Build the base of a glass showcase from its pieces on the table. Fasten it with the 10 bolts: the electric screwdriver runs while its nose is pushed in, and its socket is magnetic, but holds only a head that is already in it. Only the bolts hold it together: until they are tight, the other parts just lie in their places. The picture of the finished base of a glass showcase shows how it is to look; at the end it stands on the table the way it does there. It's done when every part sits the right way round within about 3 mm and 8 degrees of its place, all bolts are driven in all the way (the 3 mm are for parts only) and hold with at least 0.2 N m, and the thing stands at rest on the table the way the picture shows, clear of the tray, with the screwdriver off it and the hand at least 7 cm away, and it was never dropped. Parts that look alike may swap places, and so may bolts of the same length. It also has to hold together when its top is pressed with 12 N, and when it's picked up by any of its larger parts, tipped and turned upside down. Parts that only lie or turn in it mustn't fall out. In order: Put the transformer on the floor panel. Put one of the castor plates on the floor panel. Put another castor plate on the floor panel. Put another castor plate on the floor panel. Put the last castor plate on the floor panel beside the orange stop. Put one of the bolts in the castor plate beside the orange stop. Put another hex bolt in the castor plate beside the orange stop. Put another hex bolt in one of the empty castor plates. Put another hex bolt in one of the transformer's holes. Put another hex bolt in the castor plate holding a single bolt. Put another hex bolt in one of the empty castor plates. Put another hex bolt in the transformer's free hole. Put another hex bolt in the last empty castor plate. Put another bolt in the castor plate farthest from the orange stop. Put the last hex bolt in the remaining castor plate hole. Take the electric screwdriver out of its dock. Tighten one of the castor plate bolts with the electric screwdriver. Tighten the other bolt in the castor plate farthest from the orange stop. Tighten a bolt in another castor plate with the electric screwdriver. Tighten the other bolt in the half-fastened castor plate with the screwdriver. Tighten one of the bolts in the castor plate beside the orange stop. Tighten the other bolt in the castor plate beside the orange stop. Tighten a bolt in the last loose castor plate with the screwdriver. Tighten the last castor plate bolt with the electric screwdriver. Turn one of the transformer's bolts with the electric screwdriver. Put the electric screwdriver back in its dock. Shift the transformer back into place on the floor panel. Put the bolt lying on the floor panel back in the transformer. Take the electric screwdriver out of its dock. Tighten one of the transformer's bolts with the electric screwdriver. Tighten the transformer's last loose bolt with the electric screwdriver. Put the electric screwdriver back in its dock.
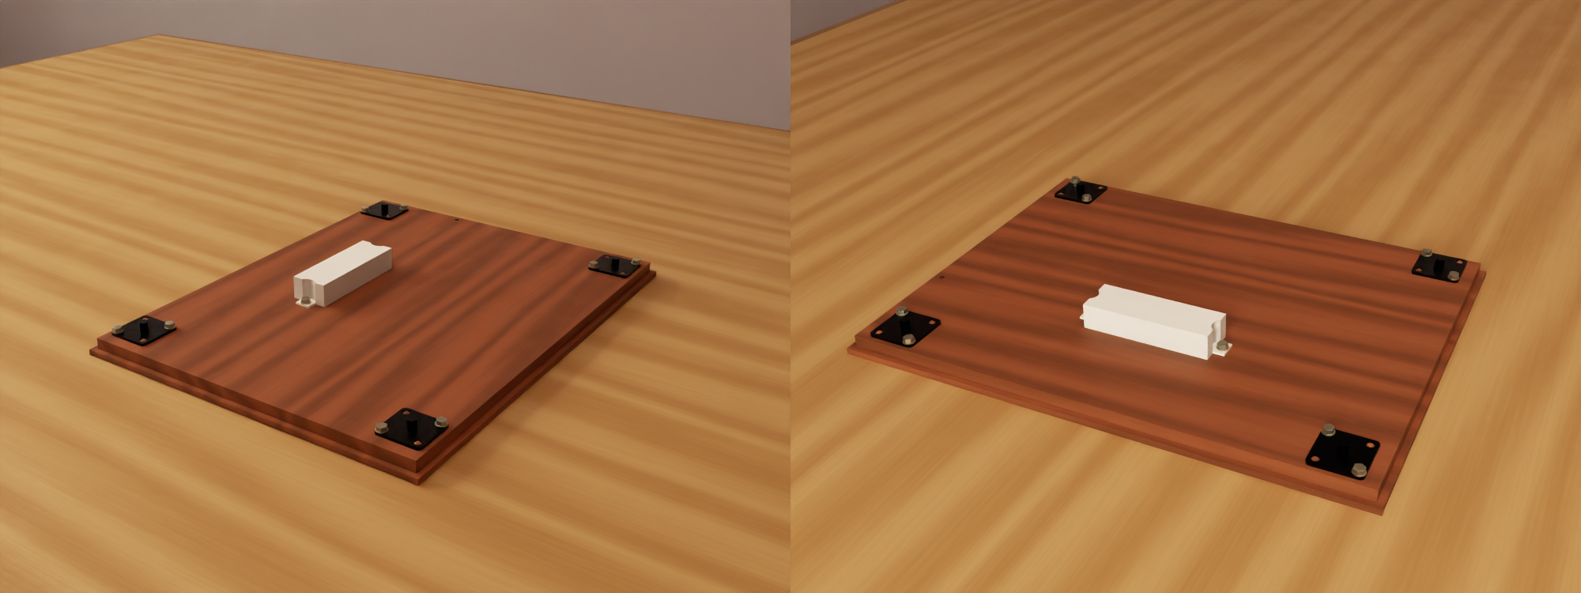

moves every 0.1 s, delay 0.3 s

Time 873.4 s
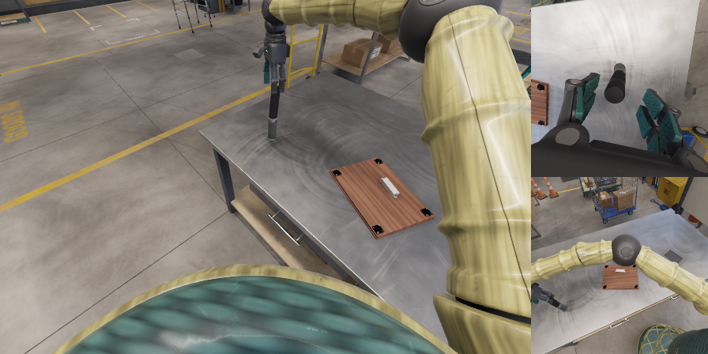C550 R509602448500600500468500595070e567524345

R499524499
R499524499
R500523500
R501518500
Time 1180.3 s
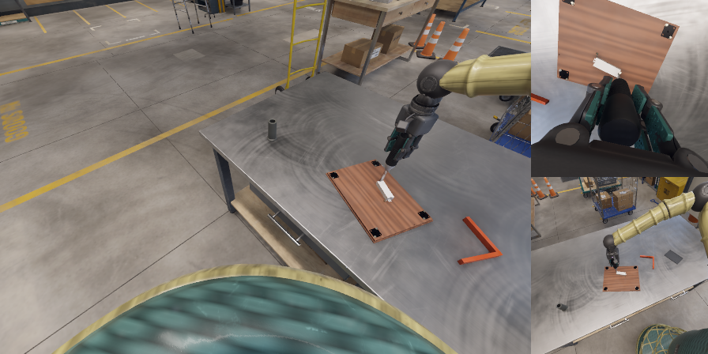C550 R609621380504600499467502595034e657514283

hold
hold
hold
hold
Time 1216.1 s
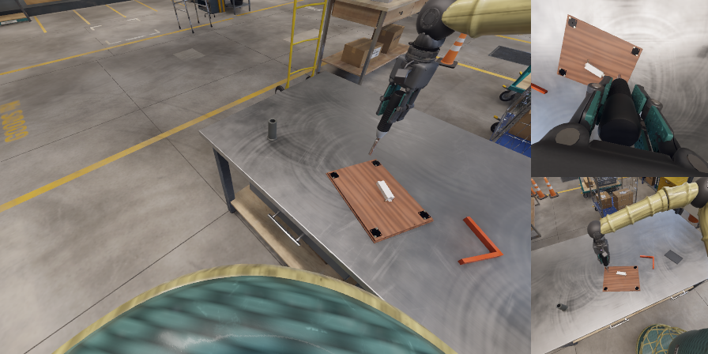C550 R592592390498600498456501590034e647504288

R455499531501490501500
R456498529501490500500e467506534
R456497529501490500500
R457497530501490500500
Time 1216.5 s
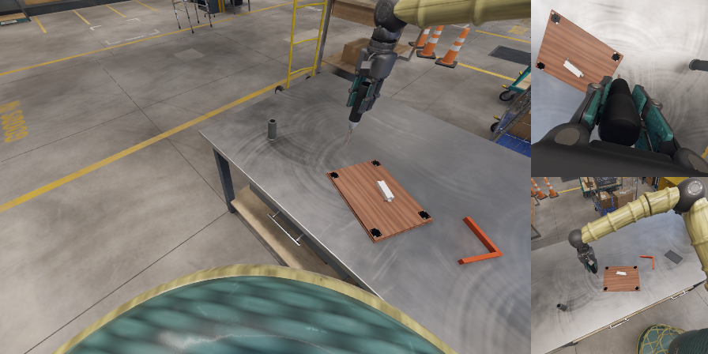C550 R572592403498600497443502582034e633504305

R457498530501490500500
R456499529501490500500e463513530
R455498529501490500500
R455498530500490500500
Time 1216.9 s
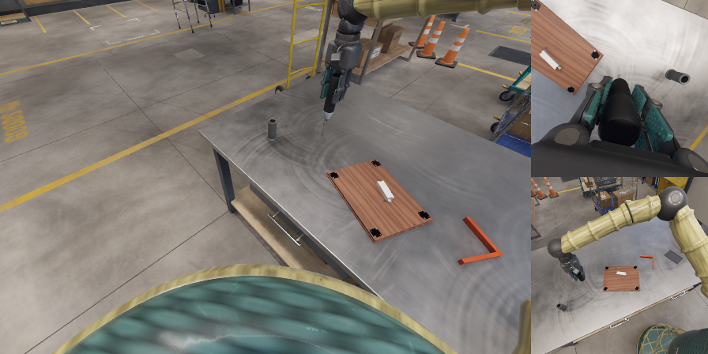C550 R554592416499600497431501572034e617507319

R455500530500490500500
R455501530501490500500
R457504529501491500500e456522524
R458505528501491500500
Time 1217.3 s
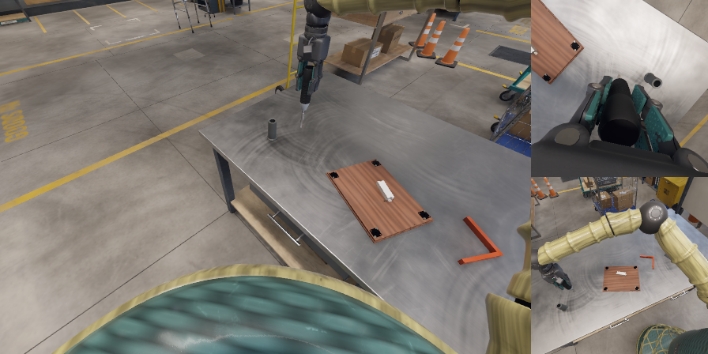C550 R534591429499600496421502561034e599513332

R465504523501492500500
R474501517501494500500
R486499510
R495498505501499500500
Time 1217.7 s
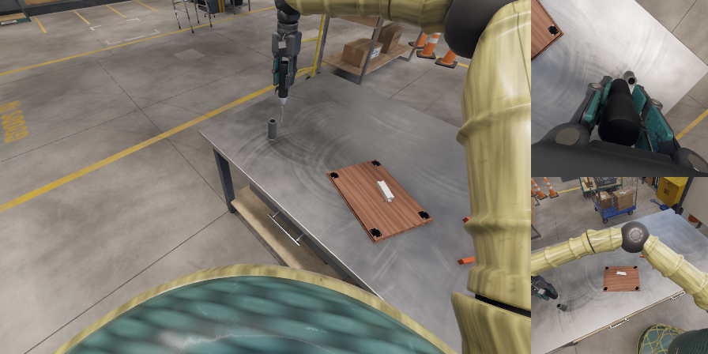C550 R515593442499600496413501549034e579522343

hold
hold
hold
hold
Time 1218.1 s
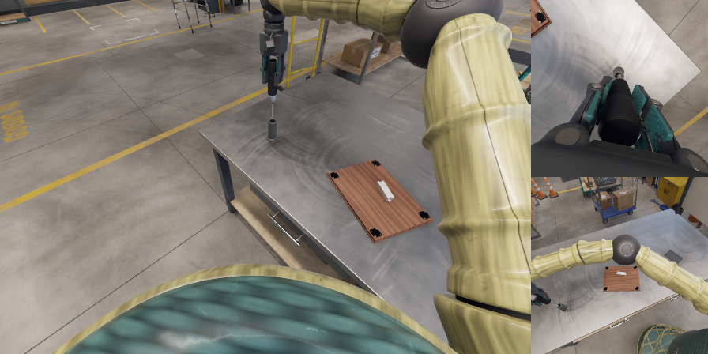C550 R508594447500600497410501544034e569526346

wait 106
R500500500
R501502501
R502507502
R503514502
R502521501
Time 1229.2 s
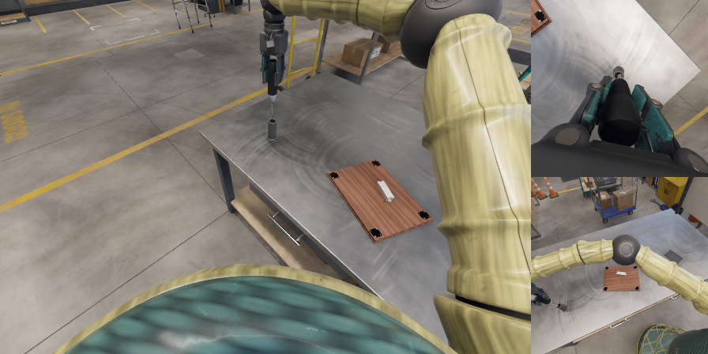C550 R508594447500600497410501544034e569527346

R501524501e506513504
R500525500
R500527500
R499525499
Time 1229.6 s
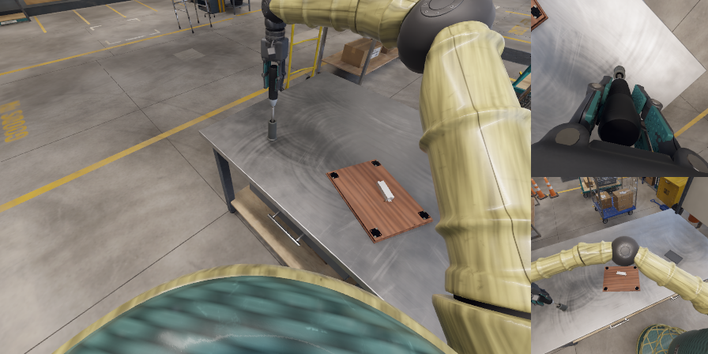C550 R509601448500600497410501544034e570529347

R499524499
R500519499
R500513500
R500508500
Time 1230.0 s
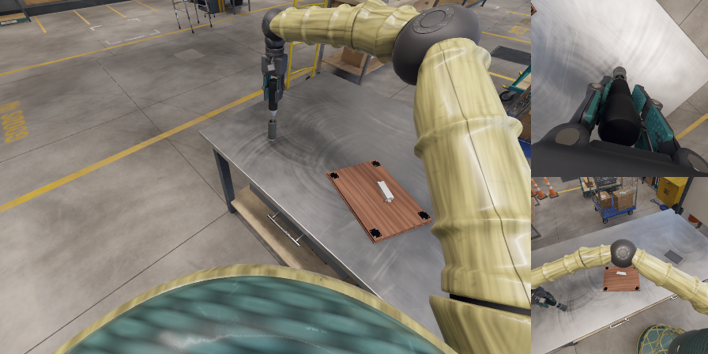C550 R509613448500600497410501544034e571536349

R500506499
R500504499
hold
R500500499
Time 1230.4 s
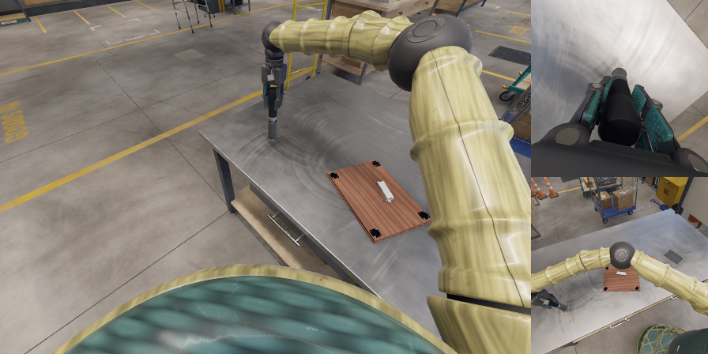C550 R509621448500600497410501544034e571539350

hold
hold
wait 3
R500501500500499500536
hold
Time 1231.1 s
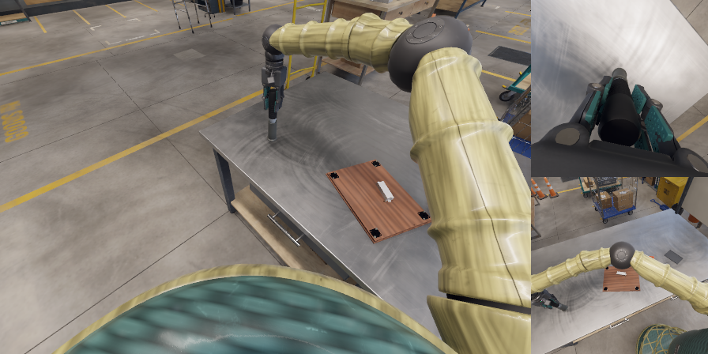C550 R509622448500600497410501544034e571539350

R500501500500500500500
hold
hold
hold
R499499500
